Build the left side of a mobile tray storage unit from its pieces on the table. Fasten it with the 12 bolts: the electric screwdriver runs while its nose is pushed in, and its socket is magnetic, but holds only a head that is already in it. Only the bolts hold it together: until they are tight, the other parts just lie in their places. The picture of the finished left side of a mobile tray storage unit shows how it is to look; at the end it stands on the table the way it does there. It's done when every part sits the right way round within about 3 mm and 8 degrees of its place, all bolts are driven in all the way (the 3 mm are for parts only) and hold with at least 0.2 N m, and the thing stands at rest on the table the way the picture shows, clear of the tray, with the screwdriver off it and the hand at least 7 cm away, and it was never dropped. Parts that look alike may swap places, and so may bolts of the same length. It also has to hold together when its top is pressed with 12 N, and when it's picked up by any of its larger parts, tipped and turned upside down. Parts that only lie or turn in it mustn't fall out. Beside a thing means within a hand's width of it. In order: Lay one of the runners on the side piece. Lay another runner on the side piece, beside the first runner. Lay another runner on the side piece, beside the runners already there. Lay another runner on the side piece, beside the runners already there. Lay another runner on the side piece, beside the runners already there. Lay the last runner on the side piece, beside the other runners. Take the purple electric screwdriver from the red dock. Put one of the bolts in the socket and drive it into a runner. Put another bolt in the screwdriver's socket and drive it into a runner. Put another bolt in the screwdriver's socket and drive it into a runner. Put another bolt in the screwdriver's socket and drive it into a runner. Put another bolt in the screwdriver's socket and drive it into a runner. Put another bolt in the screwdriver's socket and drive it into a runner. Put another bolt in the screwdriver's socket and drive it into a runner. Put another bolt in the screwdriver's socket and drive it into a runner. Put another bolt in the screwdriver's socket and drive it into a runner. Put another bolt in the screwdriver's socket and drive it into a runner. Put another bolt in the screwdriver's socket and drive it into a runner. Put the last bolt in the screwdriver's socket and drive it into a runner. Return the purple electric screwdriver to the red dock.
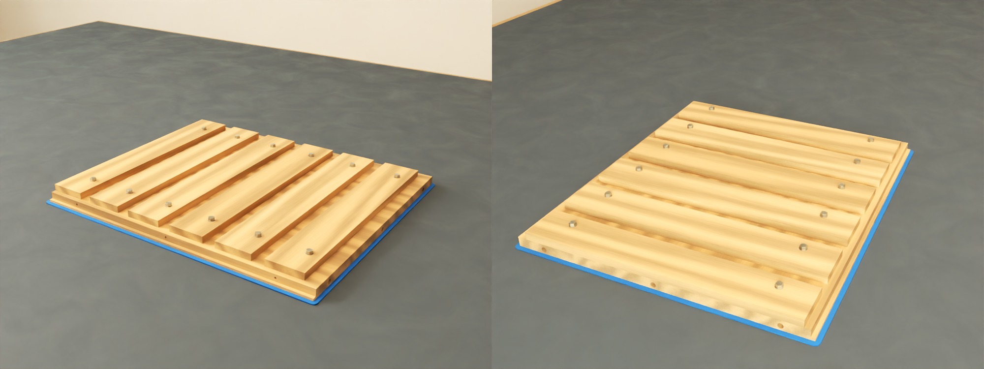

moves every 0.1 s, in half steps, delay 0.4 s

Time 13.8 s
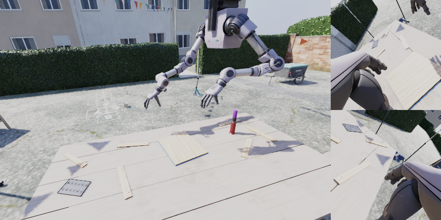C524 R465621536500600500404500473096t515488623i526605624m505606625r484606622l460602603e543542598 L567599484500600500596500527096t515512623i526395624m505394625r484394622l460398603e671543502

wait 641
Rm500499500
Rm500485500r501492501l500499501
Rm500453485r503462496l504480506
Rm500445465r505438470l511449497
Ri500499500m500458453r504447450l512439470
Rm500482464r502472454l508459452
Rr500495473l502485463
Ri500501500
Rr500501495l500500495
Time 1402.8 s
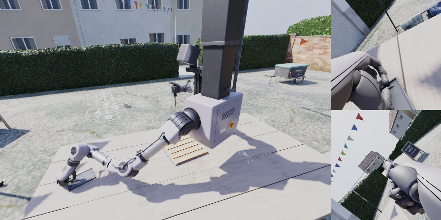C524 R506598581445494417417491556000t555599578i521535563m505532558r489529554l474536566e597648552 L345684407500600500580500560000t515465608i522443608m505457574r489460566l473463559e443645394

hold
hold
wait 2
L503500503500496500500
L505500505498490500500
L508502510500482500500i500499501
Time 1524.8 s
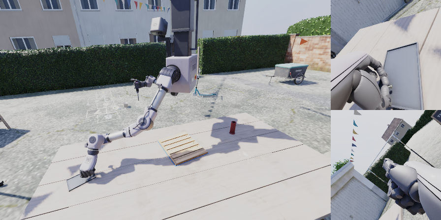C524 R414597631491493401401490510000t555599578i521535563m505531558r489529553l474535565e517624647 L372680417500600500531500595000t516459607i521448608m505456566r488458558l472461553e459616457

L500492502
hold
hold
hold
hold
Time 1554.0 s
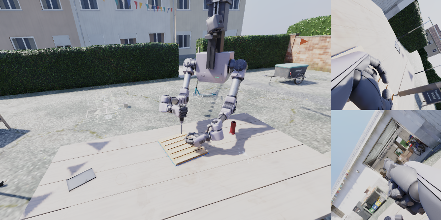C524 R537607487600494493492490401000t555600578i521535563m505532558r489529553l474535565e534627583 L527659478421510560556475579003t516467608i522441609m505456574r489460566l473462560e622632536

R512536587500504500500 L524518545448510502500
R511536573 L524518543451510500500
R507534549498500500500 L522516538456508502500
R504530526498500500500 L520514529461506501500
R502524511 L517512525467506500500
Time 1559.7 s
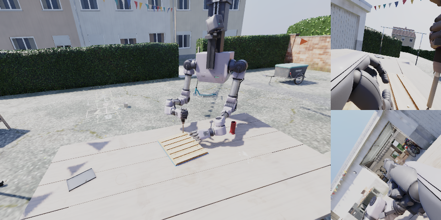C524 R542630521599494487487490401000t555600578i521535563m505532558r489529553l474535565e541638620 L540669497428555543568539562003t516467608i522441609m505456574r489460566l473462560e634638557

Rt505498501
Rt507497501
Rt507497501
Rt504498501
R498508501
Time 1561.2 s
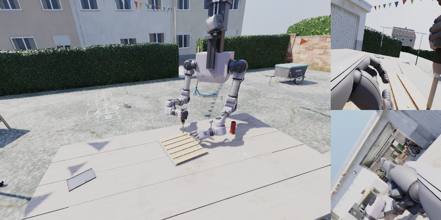C524 R542630521599494487487490401000t563596580i521535563m505532558r489529553l474535565e541638620 L540669497428555543568540562003t516467608i522441609m505456574r489460566l473462560e634638557

hold
hold
hold
hold
hold
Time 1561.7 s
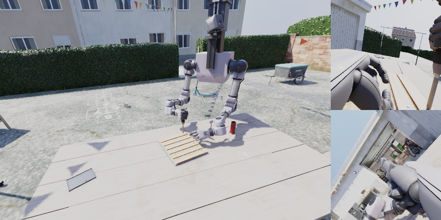C524 R542630521599494487487490401000t563596580i521535563m505532558r489529553l474535565e541638620 L540669497428555543568540562003t516467608i522441609m505456574r489460566l473462560e634638557

R500508500
hold
R498508501
hold
hold
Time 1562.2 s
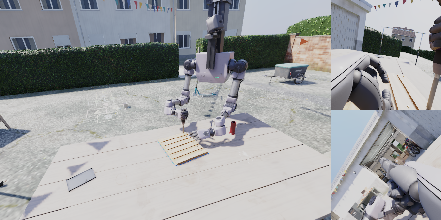C524 R542631521599494487487490401000t563596580i521535563m505532558r489529553l474535565e541638620 L540669497428555543568540562003t516467608i522441609m505456574r489460566l473462560e634638557

hold
hold
R500508502
hold
hold
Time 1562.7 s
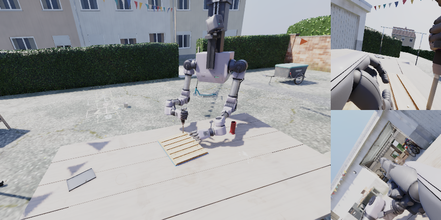C524 R542631521599494487487490401000t563596580i521535563m505532558r489529553l474535565e541638620 L540669497428555543568539562003t516467608i522441609m505456574r489460566l473462560e634638557

hold
R498508500
hold
hold
hold
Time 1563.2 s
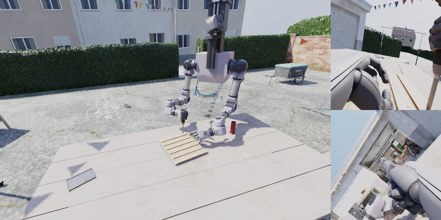C524 R542631521599494487487490401000t563596580i521535563m505532558r489529553l474535565e541638620 L540669497428555543568540562003t516467608i522441609m505456574r489460566l473462560e634638557

R500508502
hold
hold
R498508501
Rt501499500
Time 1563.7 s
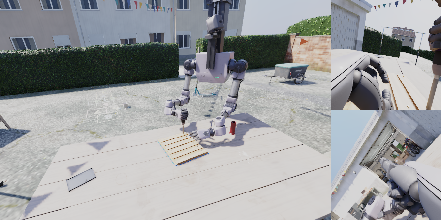C524 R542631521599494487487490401000t563596580i521535563m505532558r489529553l474535565e541638620 L540669497428555543568540562003t516467608i522441609m505456574r489460566l473462560e634638557

hold
Rr500501497
hold
hold
Rt496502499
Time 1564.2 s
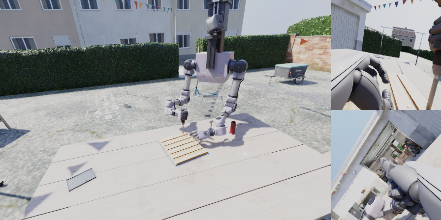C524 R542631521599494487487490401000t564596580i521535563m505531558r489529553l474535565e541638620 L540669497428555543568539562003t516467608i522441609m505456574r489460566l473462560e634638557

Rt494503499
Rt493503499
R500504502
R500500502t497502499
R500498502l500500497
R498494501
R498488500t499500500
R498482500l500501497
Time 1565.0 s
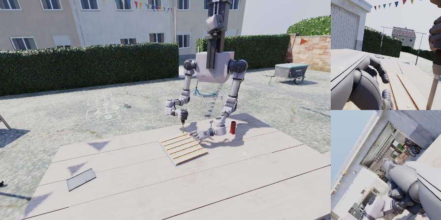C524 R542631521599494487487490401000t557599578i521535563m505531558r489529553l474535565e541638620 L540669497428555543568539562003t516467608i522441609m505456574r489460566l473462560e634638557

R500472500
R502472500
R502474500
R500480502
R498488501
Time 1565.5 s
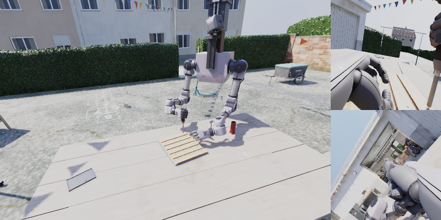C524 R542627521599493487487490401000t556599578i521535563m505531558r489529553l474534565e541638620 L540669497428555543568540562003t516467608i522441609m505456574r489460566l473462560e634638557

hold
hold
hold
hold
hold
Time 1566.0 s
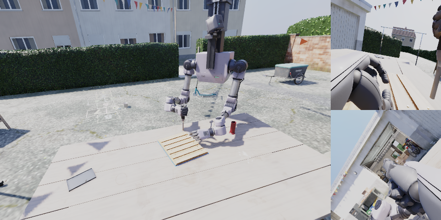C524 R542623521599493487487490401000t556599578i521535563m505531558r489529553l474534565e540638621 L540669497428555543568539562003t516467608i522441609m505456574r489460566l473462560e634638557

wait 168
Lt500499500i500501500
R496496499 L507498496498500500500
R492490498 L518496492497502497500
R489486495500502502500 L537492482495504497500
R487484495 L556488474493508494500
R485480492 L576484467490510491500
R480474491500502500500 L587480466488512491500
R475468492 L592476461486512490500
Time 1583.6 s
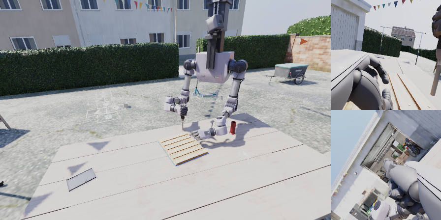C524 R540621521599494486486490402000t556599578i521535563m505531558r489529553l474534565e539638621 L546668495430557543570540559002t516466608i522442609m505456574r489460566l473462560e637638556

R471464493 L594474459486512488500
R469462490500502502500 L594476459486512488500
R467458490500504502500 L594478459486514488500
R466456490500504500500 L596480460486514490500
R462456489500504500500 L598478460486512490500
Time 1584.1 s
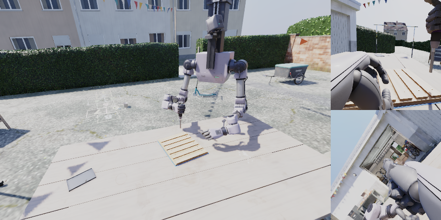C524 R535614519599493486485490402000t556599578i521535563m505531558r489529553l474534565e532636619 L566663486439567542578540549002t516466608i522442609m505456574r489460566l473462560e657637544

R462458489 L596480462488512489500
R463456493500504500500 L593480463488512489500
R463456493 L594480461486512488500
R465458491 L593480463486512490500
R466456490500504500500 L596478462486514490500
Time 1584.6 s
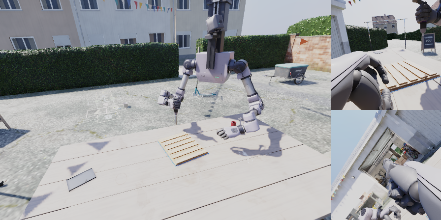C524 R525602516598494482482490402000t556599578i521535563m505531558r489529553l474534565e522633617 L594658474452579539587536533002t516466608i522442609m505456574r489460566l473462560e681625530

R466454488 L594476461486514488500
R466456490500504502500 L592478461486512488500
R464456489 L591480463488512489500
R462456489500504500500 L596480460488512489500
R462458487 L599480458486512488500
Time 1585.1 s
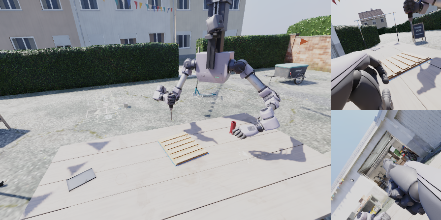C524 R516591514598493480479490403000t556599578i521535563m505531558r489529553l474534565e512628615 L619652464464588533593531518002t516466608i522442609m505456574r489460566l473462560e698606519

R464458489500504500500 L599478458486512488500
R464454489 L596476460486512488500
R465454491 L592476461486512488500
R465456491501502502500 L590478460486512488500
R465456491501504502500 L591478463486514488500
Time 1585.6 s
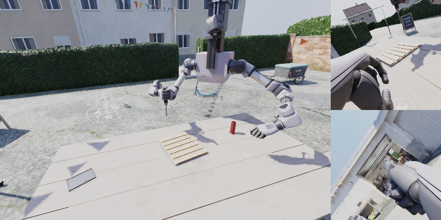C524 R507581511597493477476490403000t556599578i521535563m505531558r489529553l474534565e503622611 L642648453475593525597524506002t516466608i522442609m505456574r489460566l473462560e706590512

R463456491500504500500 L593478463486514488500
R465460491500504500500 L594478461486512488500
R467464492 L596480462486512488500
R471466491500502502500 L595482464487512486500
R475468492500502500500 L593484463487512486500
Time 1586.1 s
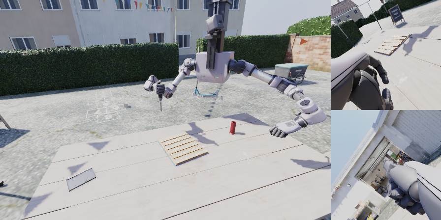C524 R496569509596494474474490404000t556599578i521535563m505531558r489529553l474534565e495615607 L669641441487598514599514491002t516466608i522442609m505456574r489460566l473462560e707582508

R481474495500502500500 L582484467488510489500
R484480496500502502500 L566486473490510489500
R486484497500502502500 L550490481492508492500
R488486497 L532494487
R494492499 L516498494499502496500
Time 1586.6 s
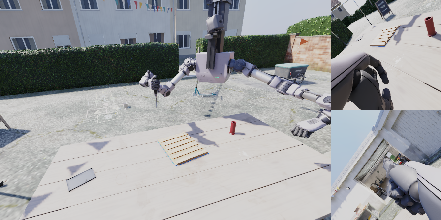C524 R490561507596493473472490404000t556599578i521535563m505531558r489529553l474534565e491609603 L693636432496600503598504481002t516466608i522442609m505456574r489460566l473462560e699582500

R498496500
hold
hold
hold
B501500498
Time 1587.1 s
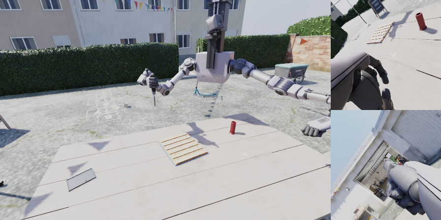C524 R488559506596494472471490405000t556599578i521535563m505531558r489529553l474534565e489607602 L699635429499600500597501478002t516466608i522442609m505456574r489460566l473462560e692579493

B506503490
B514507474
B523511457
B532514442
B537516433
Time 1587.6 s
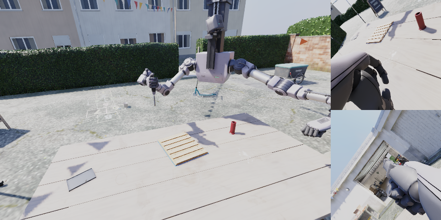C524 R487559507595494471470490405000t556599578i521535563m505531558r489529553l474534565e489607602 L697635428500600500597500477002t516466608i522442609m505456574r489460566l473462560e691579492

B540516429
B538516432
B534514439
B527512450
B519509463
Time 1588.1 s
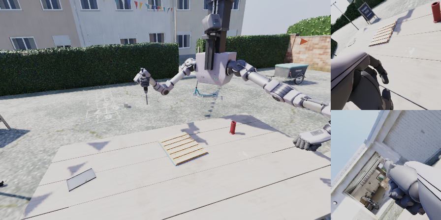C524 R464559517586494450449490414000t556599578i521535563m505531558r489529552l474534564e488607609 L650635391500600500589500455002t516466608i522442609m505456574r489460566l473462560e663579459

B510505481
B505503490
B507508482
B514516464
B522523448
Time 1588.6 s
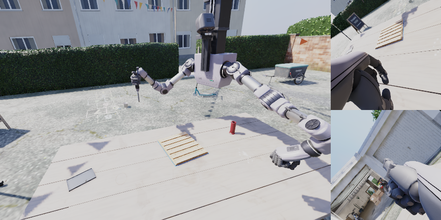C524 R451559525579494438438490422000t556599578i521535563m505531558r489529552l474534564e488607614 L618635375500600500582500443002t516466608i522442609m505456574r489460566l473462560e636579438

B528528436
B531530430
L498500500 B531531430
B528528436
B524524445
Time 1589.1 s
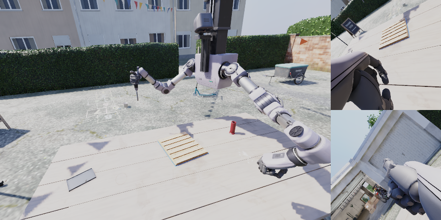C524 R443559536567494426426490433000t556599578i521535563m505531558r489529552l474534564e493607617 L584635360500600500572500431002t516466608i522442609m505456574r489460566l473462560e616579422

B517517460
B510510476
B504505488
B503508485
B506517470
